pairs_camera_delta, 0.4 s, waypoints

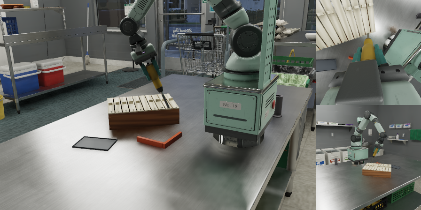R -19 -127 1291, 41 85 35, 90 -44 2, 37. Camera 513, -3 -95 -31

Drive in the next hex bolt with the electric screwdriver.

position x=-3 y=-12 z=-4 rotation rx=-0.2 ry=-0.4 rz=+1.2 grip=-36
